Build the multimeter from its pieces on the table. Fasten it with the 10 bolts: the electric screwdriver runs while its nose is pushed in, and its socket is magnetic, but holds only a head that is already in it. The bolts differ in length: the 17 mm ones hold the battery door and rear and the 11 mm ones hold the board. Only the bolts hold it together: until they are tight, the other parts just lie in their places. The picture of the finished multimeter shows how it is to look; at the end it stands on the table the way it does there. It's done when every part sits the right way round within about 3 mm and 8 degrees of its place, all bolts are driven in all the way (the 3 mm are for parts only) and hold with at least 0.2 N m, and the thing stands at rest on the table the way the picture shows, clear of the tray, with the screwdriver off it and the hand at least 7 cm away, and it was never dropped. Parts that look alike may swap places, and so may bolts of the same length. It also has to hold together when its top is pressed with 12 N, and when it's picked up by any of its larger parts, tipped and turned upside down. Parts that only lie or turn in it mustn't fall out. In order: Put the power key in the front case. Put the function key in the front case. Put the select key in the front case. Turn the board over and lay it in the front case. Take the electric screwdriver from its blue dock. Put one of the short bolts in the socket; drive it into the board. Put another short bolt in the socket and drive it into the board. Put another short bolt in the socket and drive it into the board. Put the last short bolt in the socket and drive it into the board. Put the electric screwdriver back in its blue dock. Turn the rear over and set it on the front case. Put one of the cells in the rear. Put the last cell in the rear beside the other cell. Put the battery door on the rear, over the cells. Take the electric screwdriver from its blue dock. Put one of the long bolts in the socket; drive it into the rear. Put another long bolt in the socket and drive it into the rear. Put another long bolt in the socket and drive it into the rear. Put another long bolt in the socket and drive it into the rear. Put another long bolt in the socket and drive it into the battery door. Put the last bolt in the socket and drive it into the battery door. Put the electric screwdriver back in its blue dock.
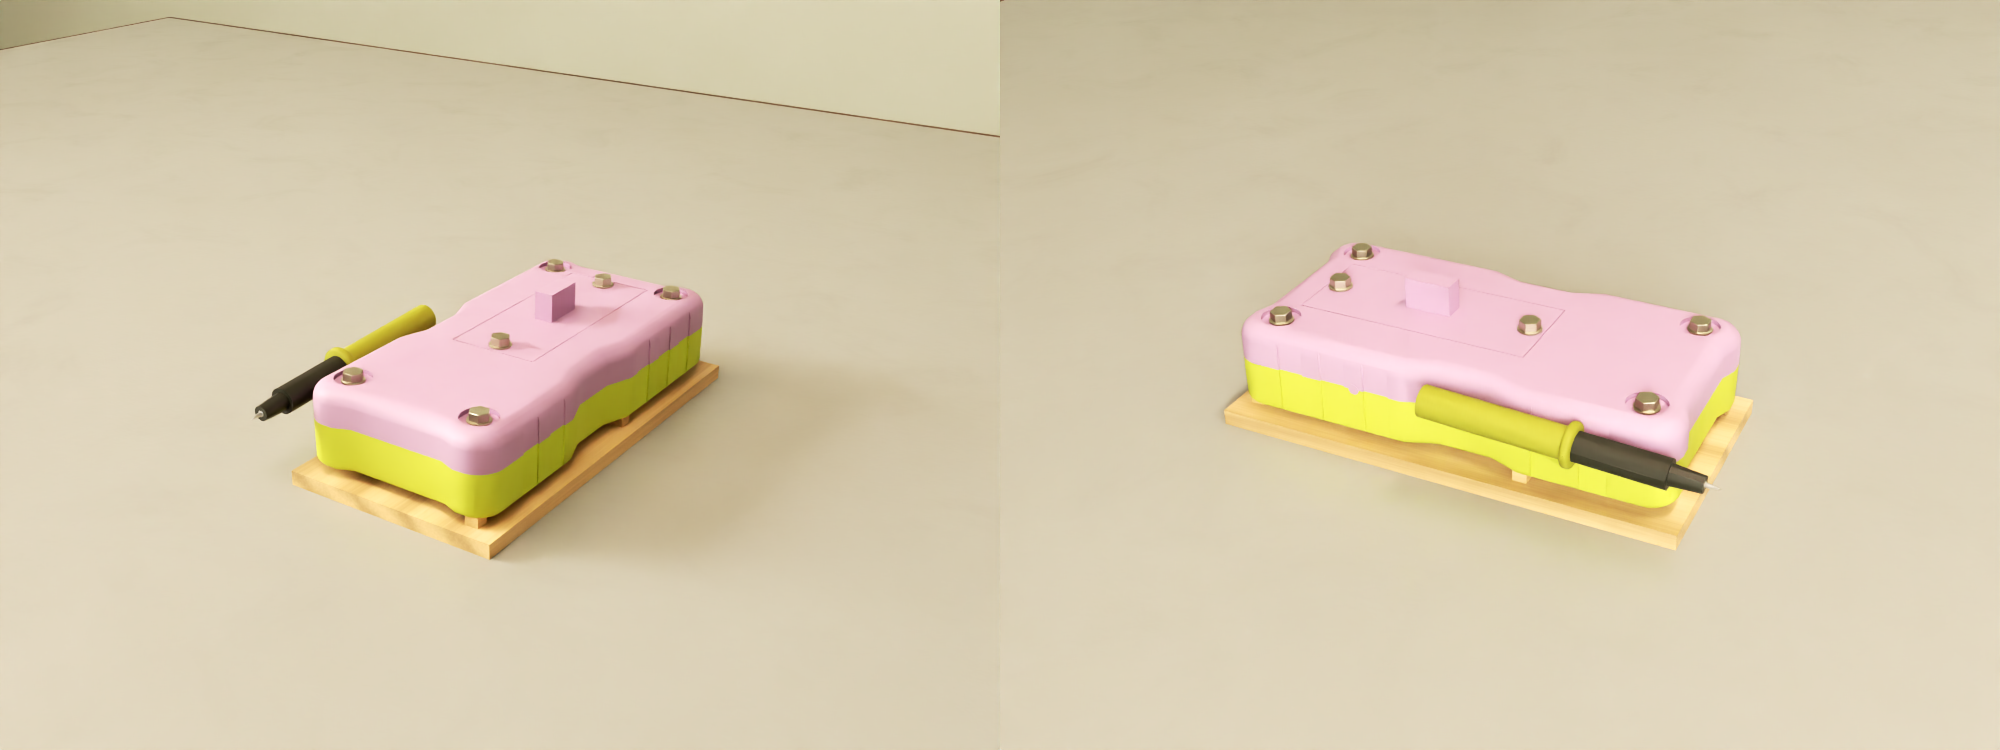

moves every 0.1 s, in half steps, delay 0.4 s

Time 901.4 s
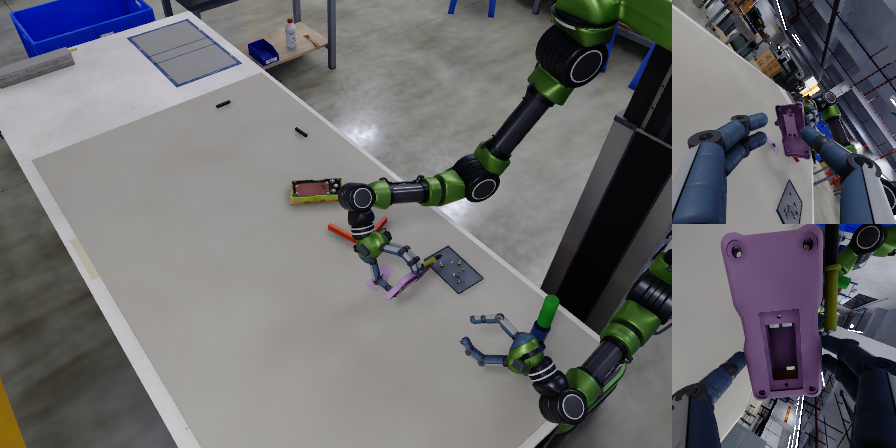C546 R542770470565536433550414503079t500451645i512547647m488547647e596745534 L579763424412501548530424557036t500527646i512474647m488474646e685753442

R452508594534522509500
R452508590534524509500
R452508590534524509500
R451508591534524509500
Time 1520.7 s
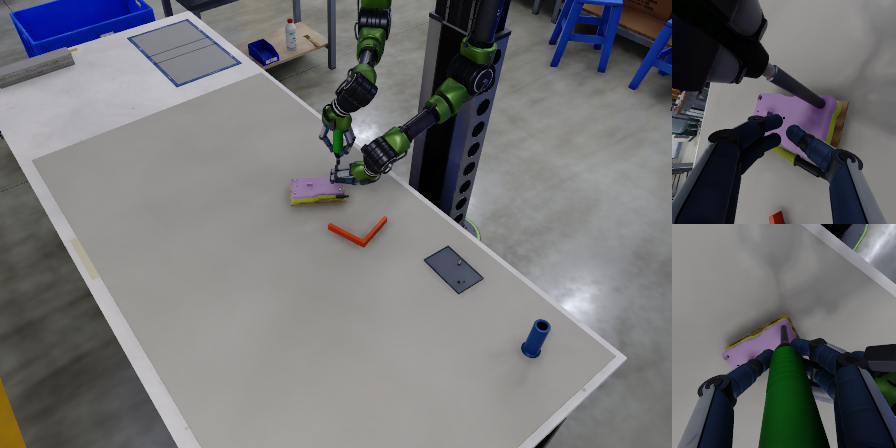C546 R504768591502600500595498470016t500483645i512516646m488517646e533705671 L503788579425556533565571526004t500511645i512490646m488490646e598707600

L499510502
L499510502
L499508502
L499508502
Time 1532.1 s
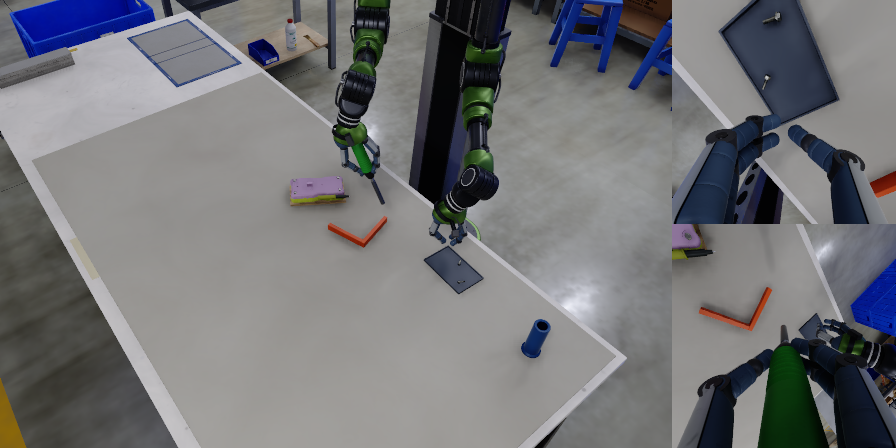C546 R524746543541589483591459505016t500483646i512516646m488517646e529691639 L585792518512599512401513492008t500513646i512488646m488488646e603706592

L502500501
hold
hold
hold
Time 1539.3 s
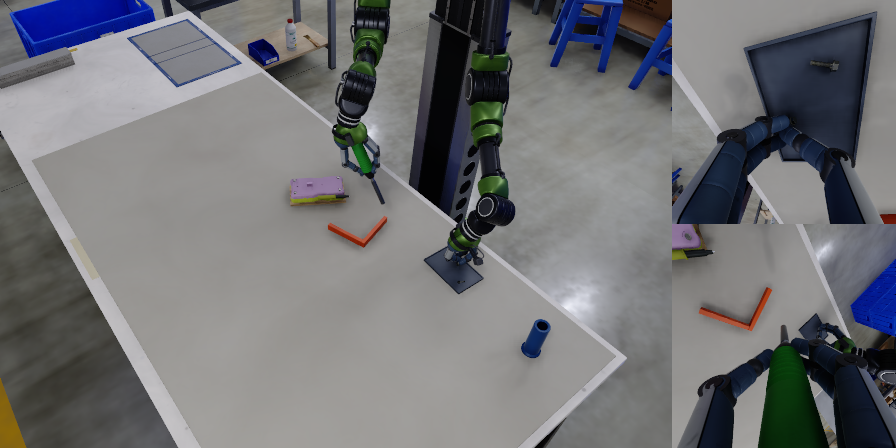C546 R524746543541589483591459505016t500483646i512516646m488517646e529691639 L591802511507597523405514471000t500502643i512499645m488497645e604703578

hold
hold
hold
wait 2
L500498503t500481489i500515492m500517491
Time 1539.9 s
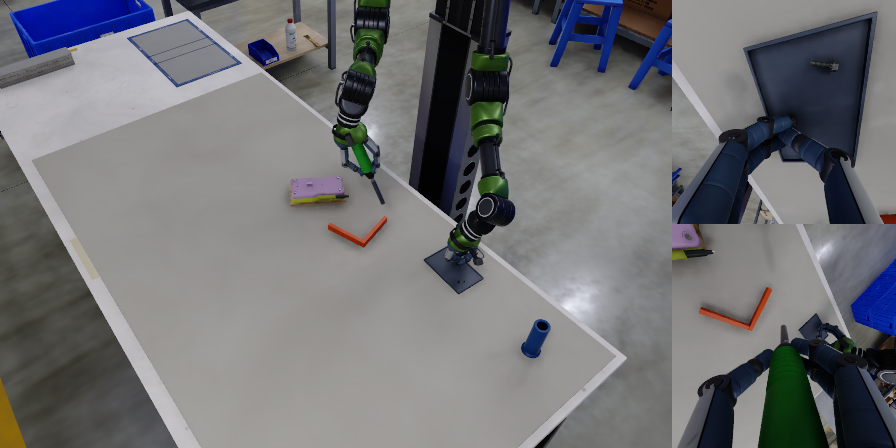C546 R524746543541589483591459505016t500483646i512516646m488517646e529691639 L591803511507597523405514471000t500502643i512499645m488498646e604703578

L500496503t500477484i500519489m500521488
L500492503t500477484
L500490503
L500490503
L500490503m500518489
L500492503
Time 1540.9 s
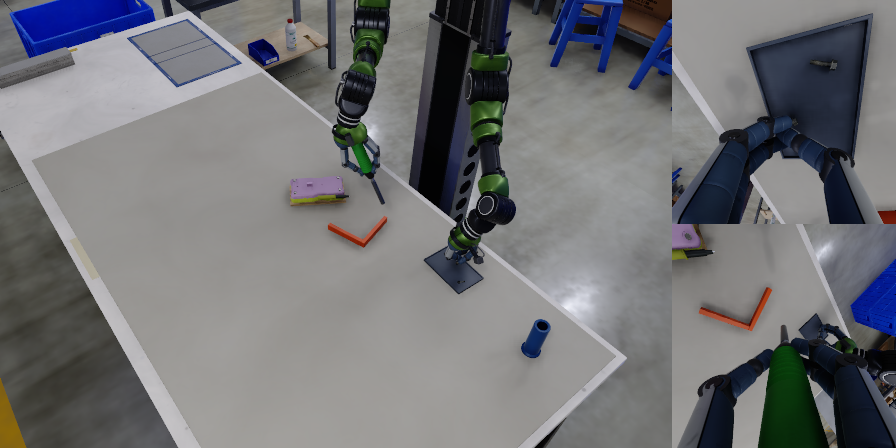C546 R524746543541589483591459505016t500483646i512516646m488517646e529691639 L591801511507597523405514471000t500501643i512500645m488500645e604704579

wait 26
Rt500514494i500492497m500487495 L500496503
Rt500521491i500487495m500482493 L500486503499500502500
Rt500522490i500486494m500481492 L495476506496500505500
Rt500523490i500485494m500480492 L483464512487504510500
L466460524477508520500
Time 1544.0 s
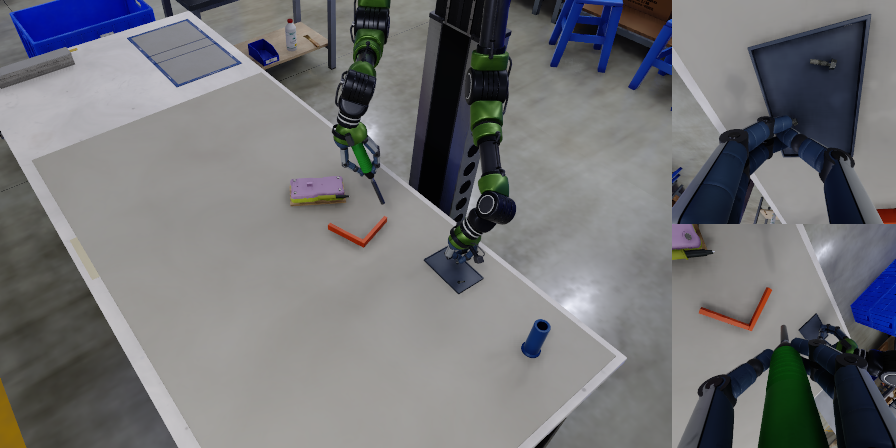C546 R524746543541589483591459505016t500483645i512516646m488517646e529691639 L591800511507597523405514471000t500501643i512500645m488500645e604704580

Rt500522490 L448462538463514532500
Ri500486494 L435468548454518543500
Rt500521490m500481492 L427472554447520548500
L423474556446522549500
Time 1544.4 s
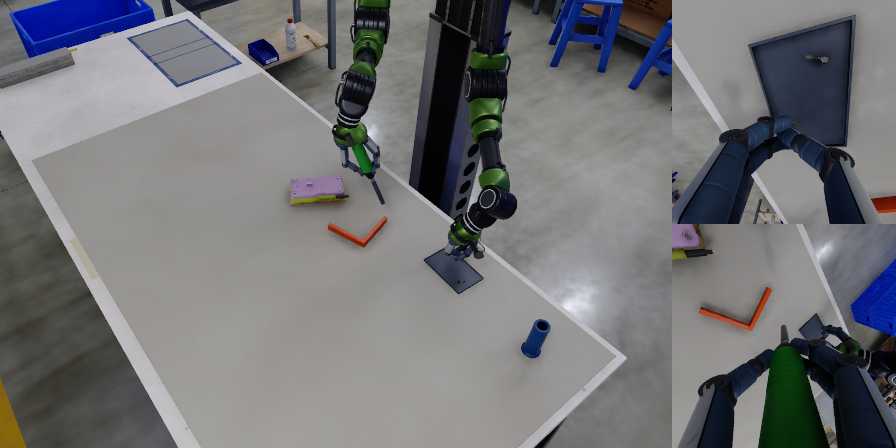C546 R524746543541590483591459505015t500484645i512515646m488516646e529691639 L588796512503599517404507472000t500501643i512500645m488500645e604706587

L420478557445522548500
L420482554443520550500
Rt500522490 L419482551443520550500
L419482551445522551500
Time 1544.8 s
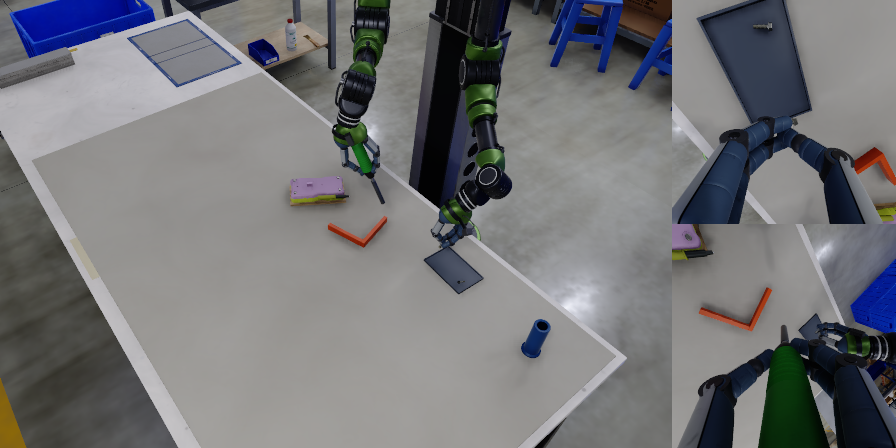C546 R524746543541589483591459505015t500483645i512515646m488516646e529691639 L576790520477597490404476486000t500501643i512500645m488500645e604707607

L419480551445522551500
L421482552445522551500t500478485
L424480552446520549500
Rt500521490 L432480548450518545500
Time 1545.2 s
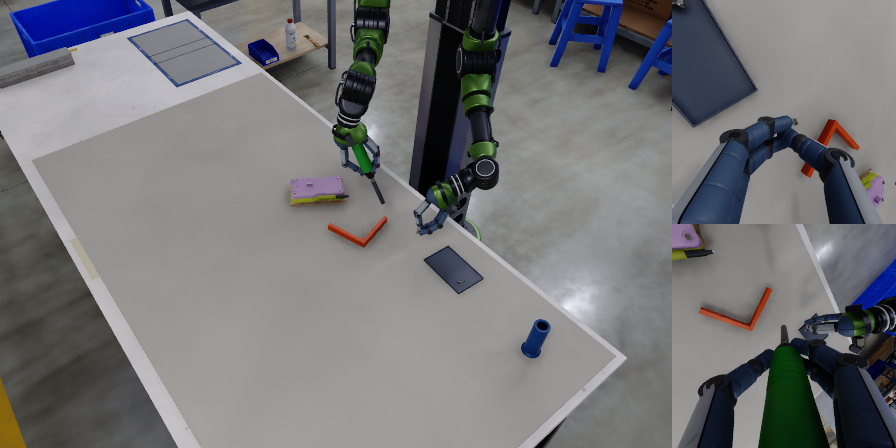C546 R524746543541589483591459505015t500484645i512515646m488516646e529691639 L560787528448578466415448511000t500501643i512500645m488500645e604706618

L448482538460514535500
L465486528472510526500
Rt500522490 L480490515
hold
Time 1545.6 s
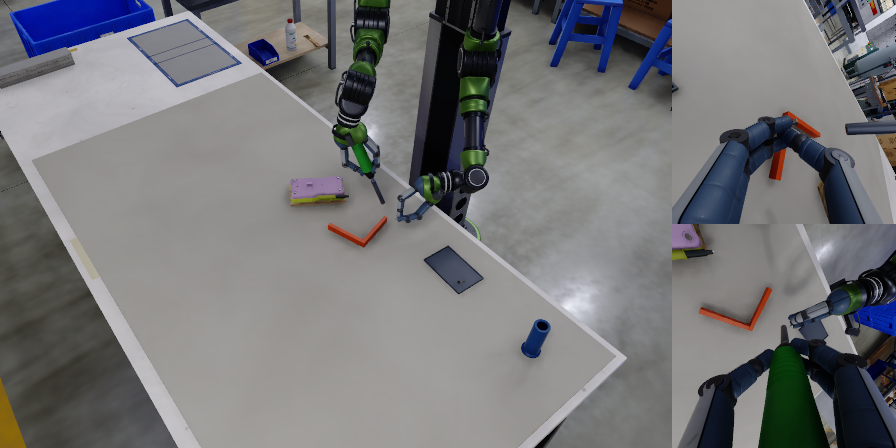C546 R524746543541590483591459505015t500483645i512515646m488516646e529691639 L546783536424546454436434540000t500501643i512500644m488500645e605707614

L499498504499502502500
hold
hold
Rt500521490
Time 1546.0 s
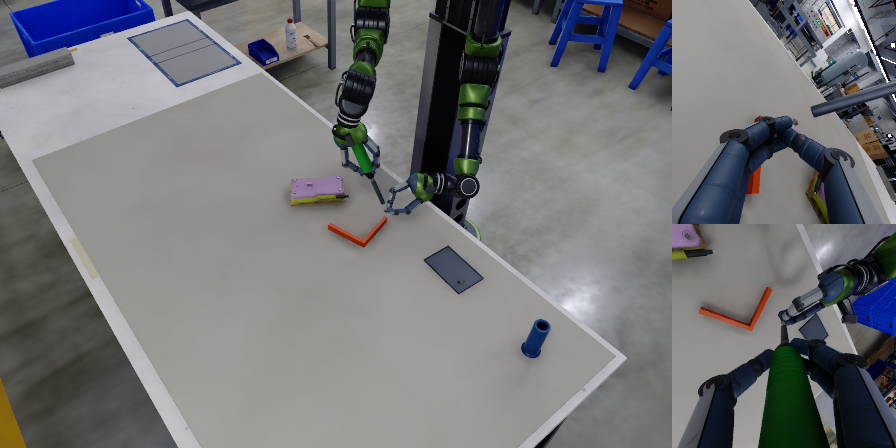C546 R524746543541590483591459505015t500484645i512515646m488516646e529691639 L541781540418531452446433550000t500501643i512500644m488500645e605707609

hold
hold
Rt500522490
Rm500480492
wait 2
Rt500521490
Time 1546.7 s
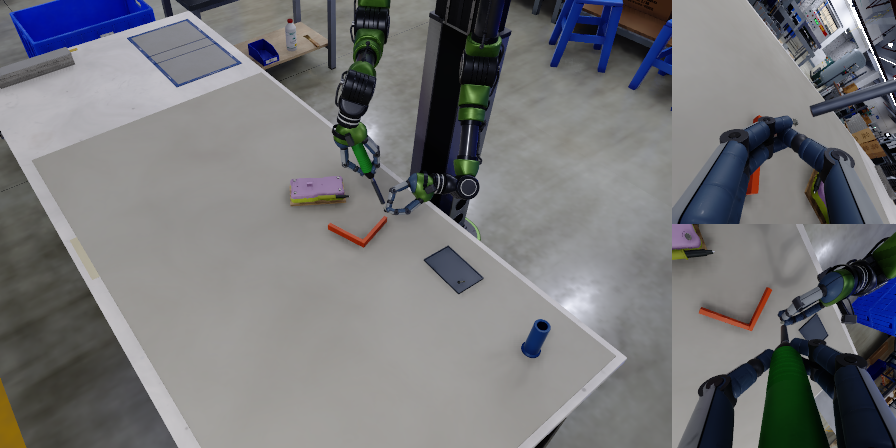C546 R524746543541589483591459505015t500483645i512515646m488516646e529691639 L541781540417531453446433551000t500501643i512500644m488500645e604707608

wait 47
R500498503
R503504505m500480491
R504510508
R504516508
R503514505t500522490
L500496503
R503502502
hold
hold
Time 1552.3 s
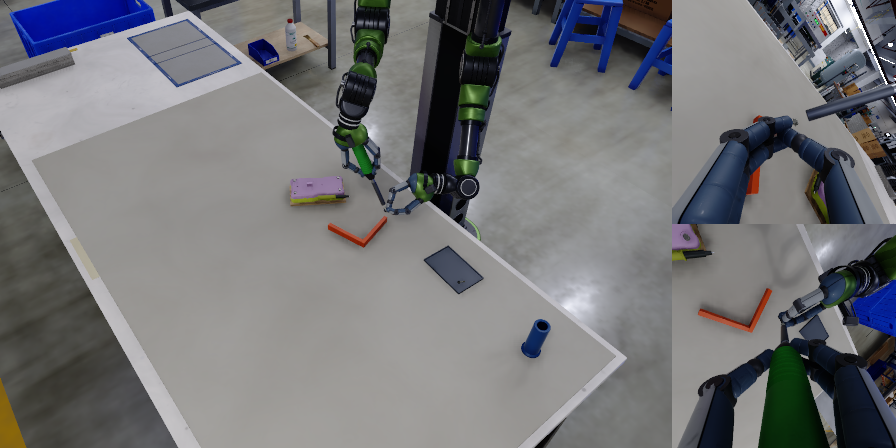C546 R524748544541590483591459505015t500483645i512515646m488516646e529691640 L541781540417531453446433551000t500501643i512500644m488500645e604707608

R499496504
hold
hold
hold
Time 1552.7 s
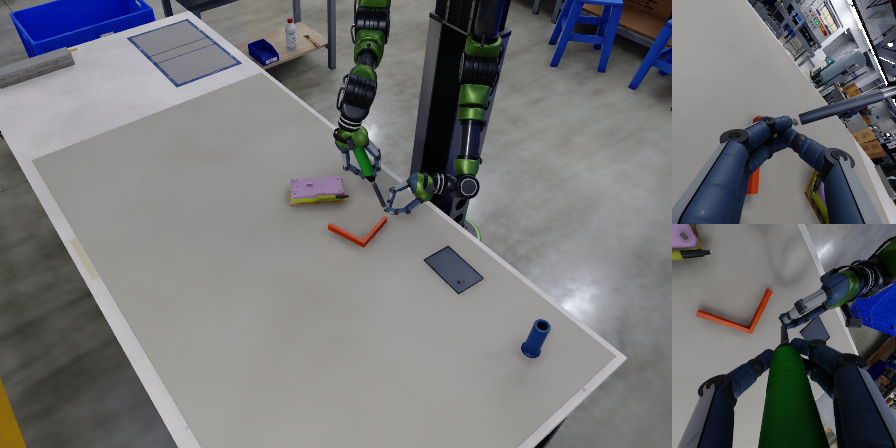C546 R525749544541589483591459505015t500483645i512515646m488516646e529691640 L541781540417531453446433551000t500501643i512500644m488500645e604707609

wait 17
R503498502
R506498502
R506500502
R505502504
R502502504
R502502504501504498500
R502502504508522496500
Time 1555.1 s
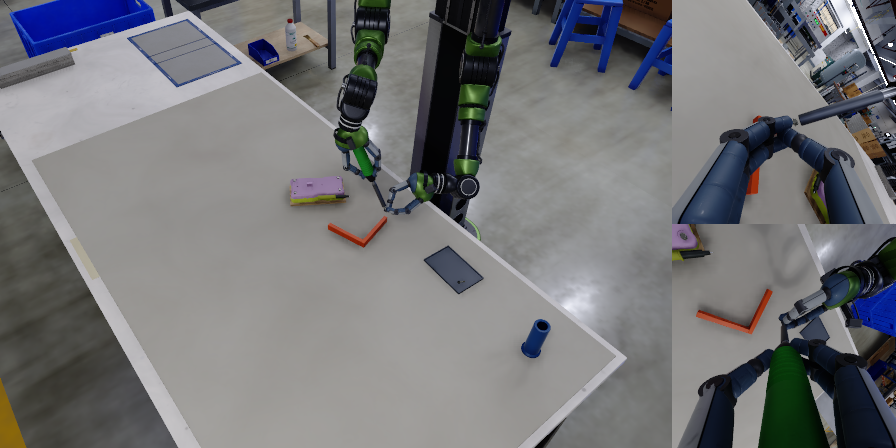C546 R525750544541589483591459505015t500483645i512515646m488516646e529691640 L541781540417531453446433551000t500501643i512500644m488500645e605707609

R502502504518542494500
R502502504525556491500
R502502504527560488500 Li500517490
R503500502527558488500
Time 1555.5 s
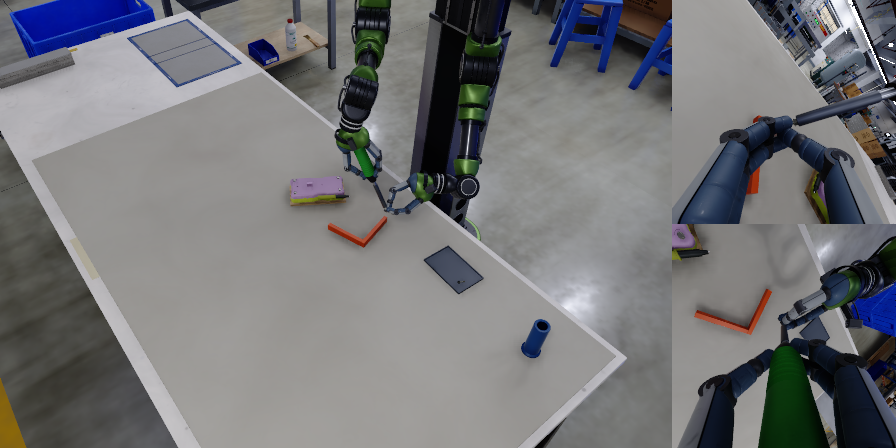C546 R525750544541589483591459504015t500483645i512515646m488516646e529691639 L541781540417531453446433551000t500501643i512500645m488500645e604707609

R503500502523550490500
R503498502507516498500 Lt500479486
R503500505491478505500 Lm500517490
R502500507477448510500
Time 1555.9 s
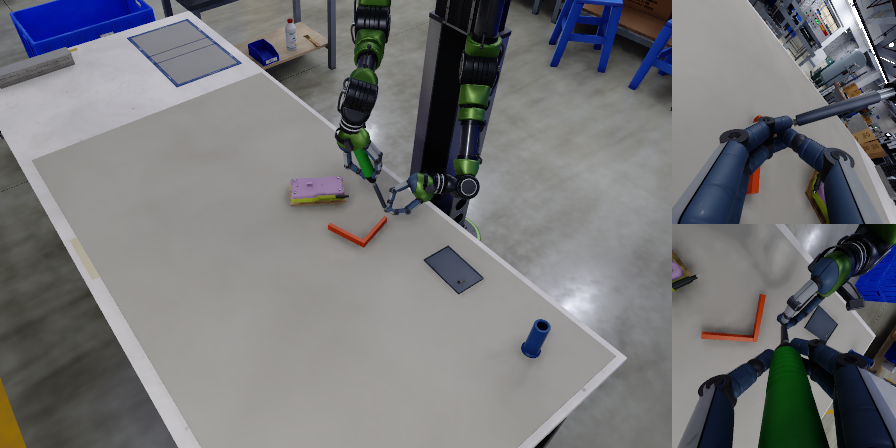C546 R525751544541589482584455469015t500483645i512515646m488516646e528687633 L542781540417531453446433551000t500501643i512500645m488500645e604707609

R501500506473438512500
R499502504473436512500
R499502502473436512500
R500502500473438512500 L499498502
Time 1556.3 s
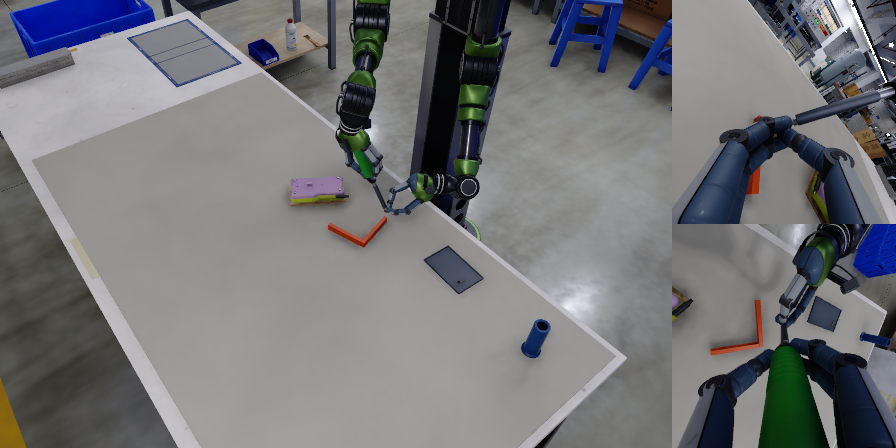C546 R526750544541590482582455463015t500483645i512515646m488516646e529687634 L541781540417531453446433551000t500501643i512500644m488500645e604707609

R502500501471438511500
R503500502471438511500
R502500504471438511500
R502500504473442512500
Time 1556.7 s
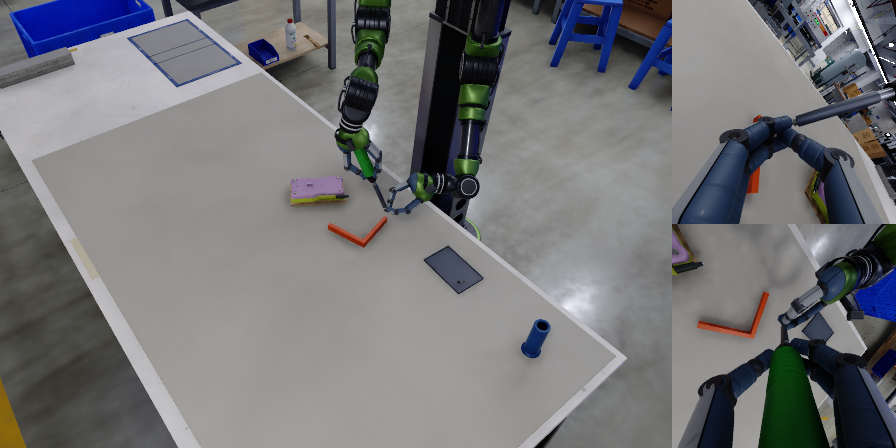C546 R525750544541590483591459504015t500483645i512515646m488516646e530692640 L542781540417531453446433551000t500501643i512500644m488500645e604707609

R502500504478452508500
R502500504493488502500
R500500503509524495500
R500500503523552490500
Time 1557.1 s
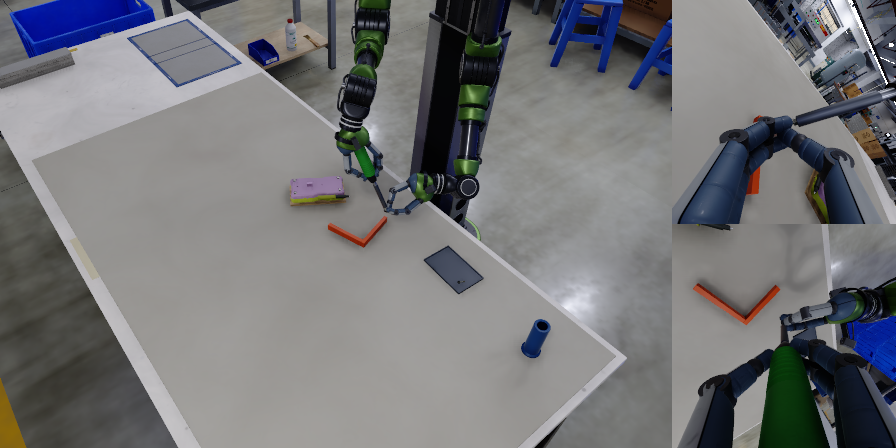C546 R525750544541590484585469543015t500483645i512515646m488516646e530695646 L541781540417531453446433551000t500501643i512500644m488500645e604707609

R500500503527560488500
R500500503529562489500
R502500504526558490500
R503500505518540494500
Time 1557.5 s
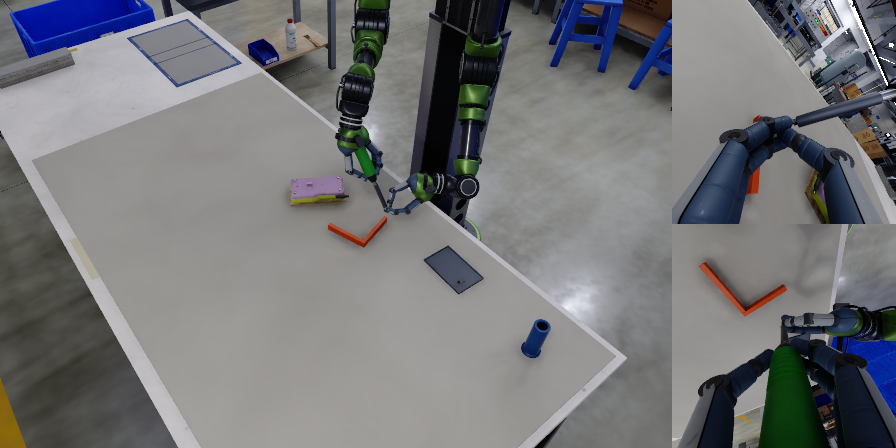C546 R525750544541590483583471547015t500484645i512515646m488516646e530695646 L541781540417531453446433551000t500501643i512500644m488500645e604707608

hold
hold
R503500502i500486495
hold
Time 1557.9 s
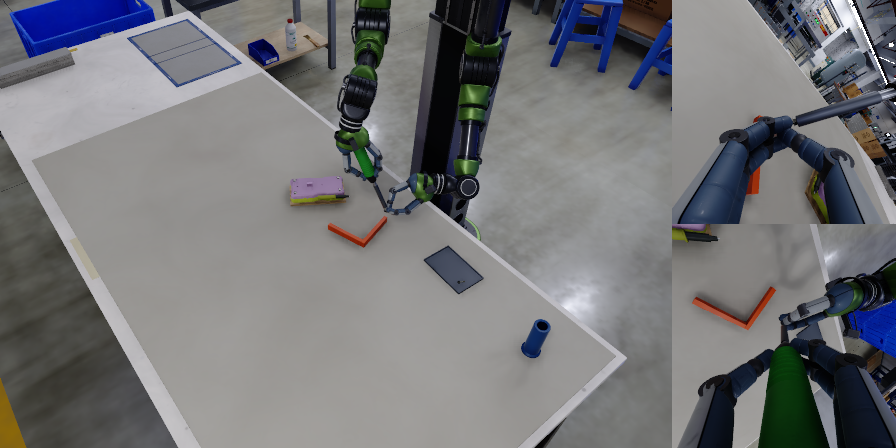C546 R525750544542589483591460511015t500484645i512515646m488516646e530692641 L541781540417531453446433551000t500501643i512500644m488500645e604707608

hold
hold
hold
hold
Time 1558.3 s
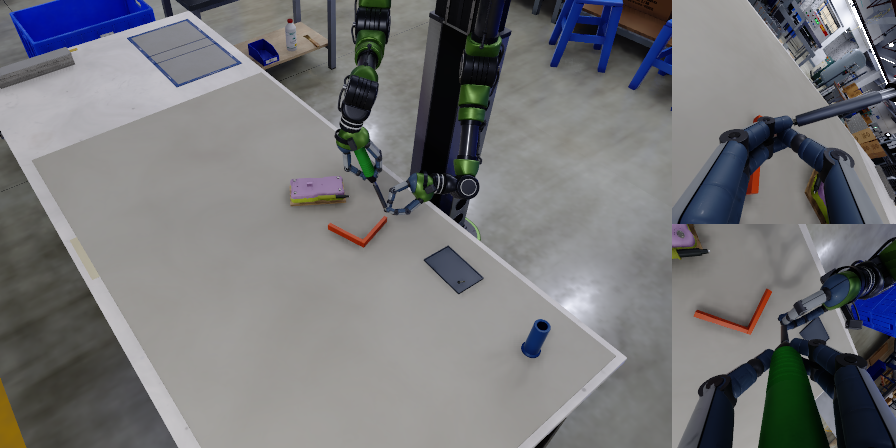C546 R526750544541589483591459506015t500484645i512515646m488516646e530692640 L541781540417531453446433551000t500501643i512500644m488500645e604707608

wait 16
R499500504
R499498504i500487495
R498496506
hold
R499496504
hold
hold
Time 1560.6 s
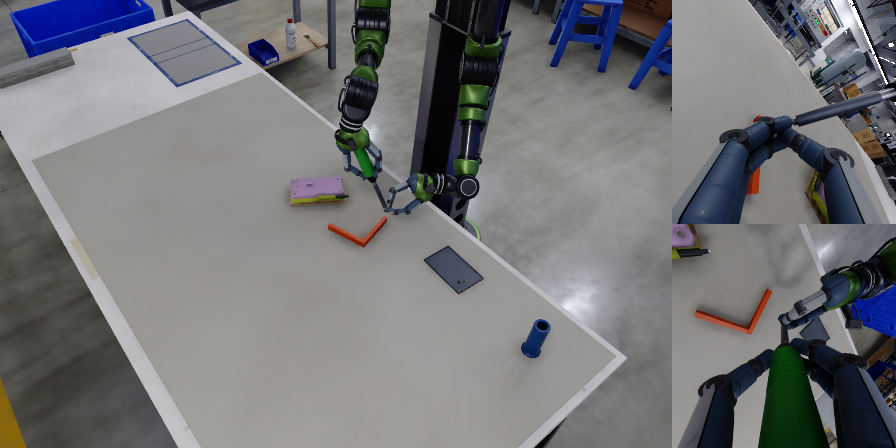C546 R525750544541589483591459506015t500484645i512515646m488516646e530692640 L541781540417531453446433551000t500501643i512500644m488500645e604707608

R502498501
R503500502492482504500
R503500502484462508500
R500500503476444511500
R499500502473438512500
R498498499473440512500
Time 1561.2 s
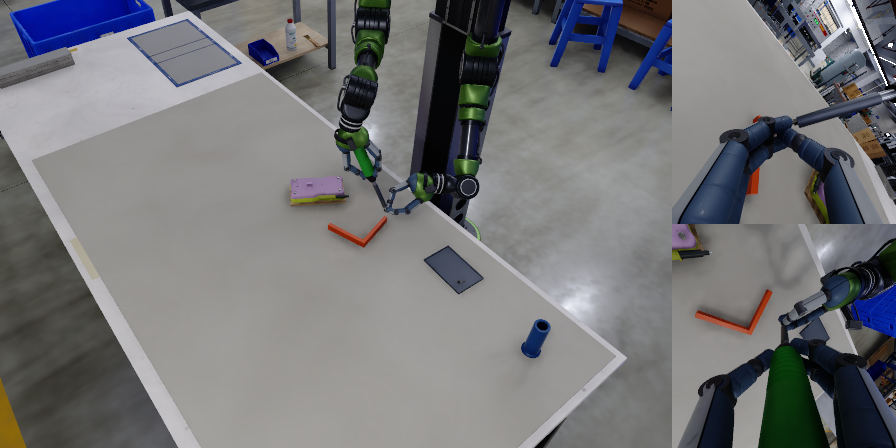C546 R525750544541589483591459506015t500484645i512515646m488516646e530692641 L541781540417531453446433551000t500501643i512500644m488500645e604707609

R500498500475448509500
R502500501490482503500
R503500502508522496500
R503500502522550492500
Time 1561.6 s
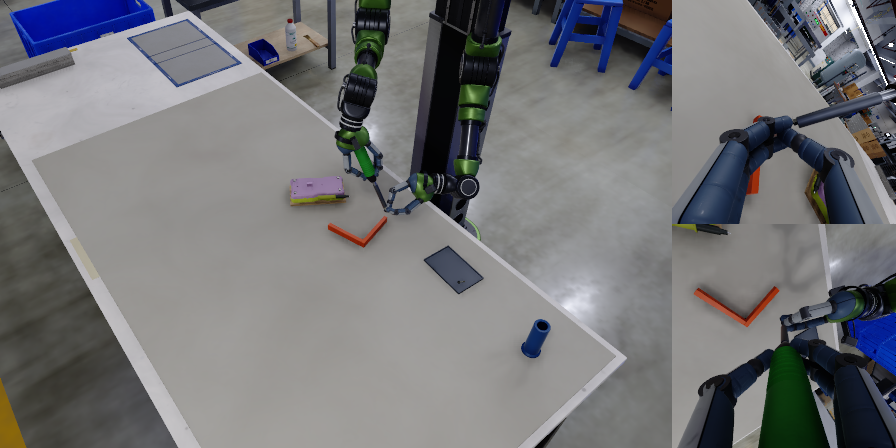C546 R525750544541590484586468540015t500484645i512515646m488516646e530695646 L541781540417531453446433551000t500501643i512500644m488500645e604707609

R503500505527562488500
R501500506527564488500
R499500504527564488500
R500500503529564489500
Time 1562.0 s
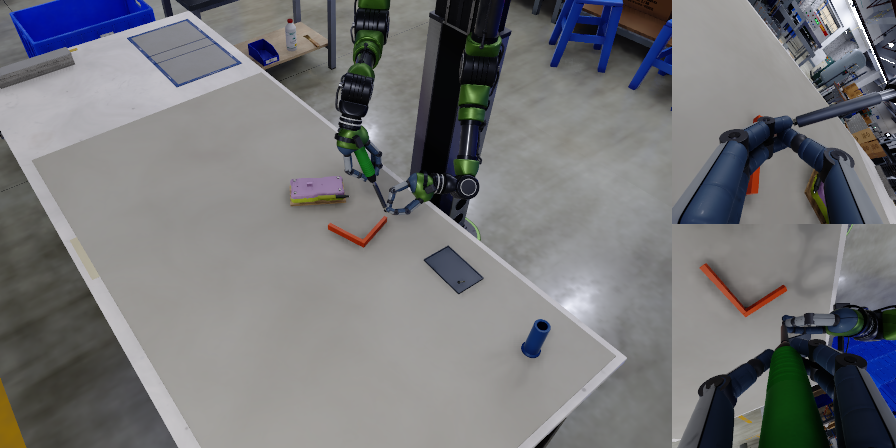C546 R525750544541590484583470547015t500484645i512515646m488516646e530695646 L541781540417531453446433551000t500501643i512500644m488500645e604707608

R502500501529564489500
R503500502529564489500
R503500505529564489500
R502498507527560488500
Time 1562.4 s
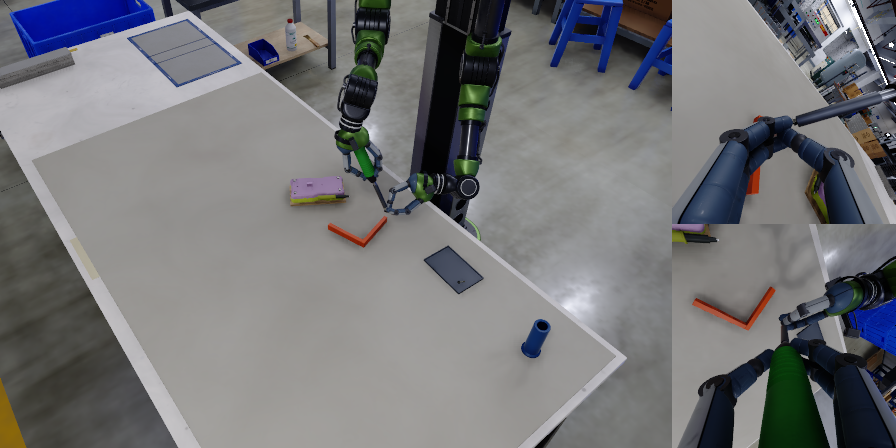C546 R525751544541589482591459508015t500484645i512515646m488516646e529691640 L541781540417531453446433551000t500501643i512500644m488500645e604707608

R502500507523550490500
R501500506508516496500
R499500504492478504500
R500500503480452510500
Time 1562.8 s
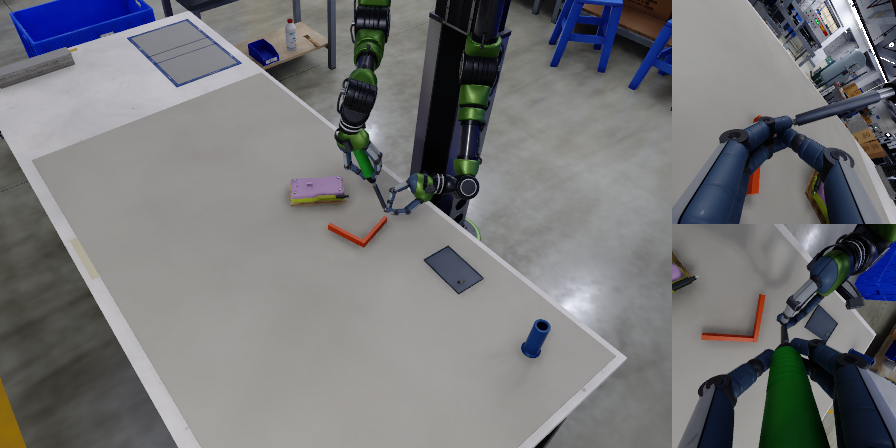C546 R525751544541589482583455468015t500484645i512515646m488516646e528686633 L541781540417531453446433551000t500501643i512500644m488500645e604707608

R500500503475440513500
R500496500473440512500
R502496501473442512500
R502496501481460508500
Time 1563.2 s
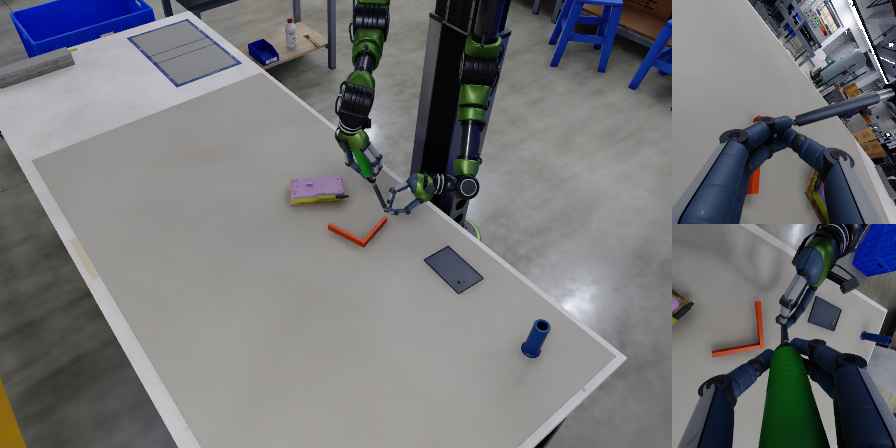C546 R525751544541589482580455461015t500484645i512515646m488516646e528687633 L541781540417531453446433551000t500501643i512500644m488500645e605707609

R502498501
R502498501
hold
hold
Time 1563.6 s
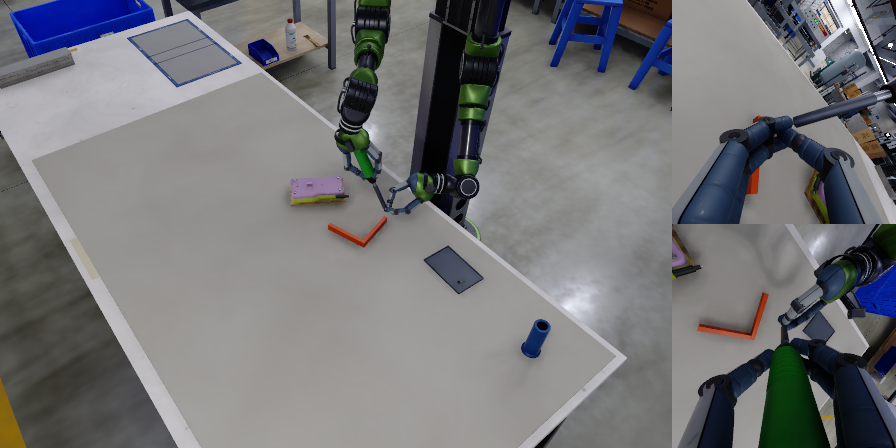C546 R525751544541589483591458499015t500483645i512515646m488516646e530691639 L541781540417531453446433551000t500501643i512500644m488500645e604707609

hold
hold
hold
hold
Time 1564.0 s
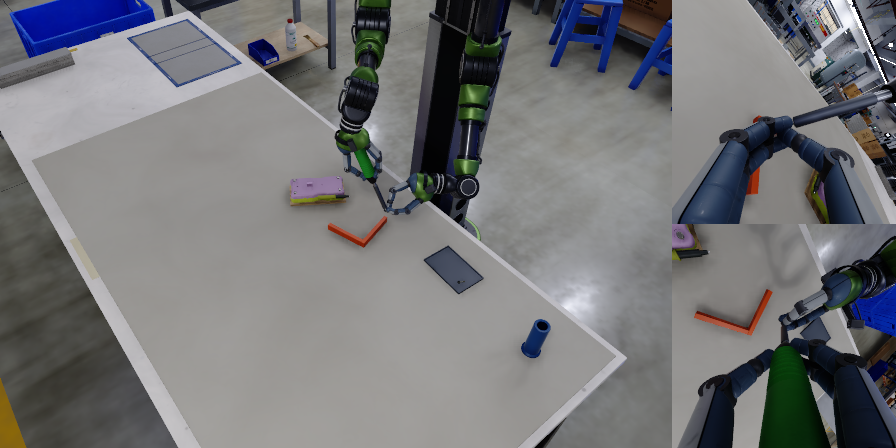C546 R526751544541590483591459504015t500483645i512515646m488516646e530691640 L541781540417531453446433551000t500501643i512500644m488500645e604707608

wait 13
Lt500480487i500516491m500516490
Lt500485491i500512494m500512493
Lt500490495i500507497m500508496
Lt500493496i500505497m500506497
Lt500495498i500504499m500505498
Lt500496498i500502499m500504498
L500500503t500497499m500504498
L502502501t500498500i500501500m500503499
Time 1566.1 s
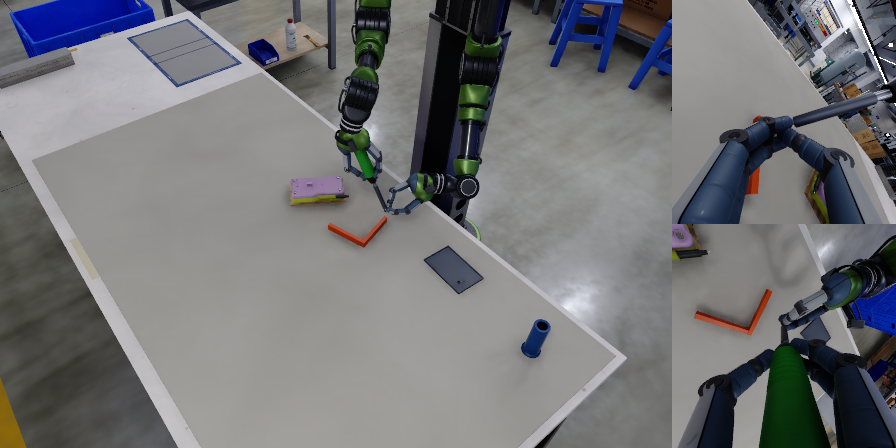C546 R526751544541590483591459504015t500483645i512515646m488516646e530691640 L541781540417531453446433551000t500501643i512500644m488499645e604707609

L504506501t500499500
L506512499t500499500i500499500m500502499
L510516497t500500501i500499500m500501499
L510518497
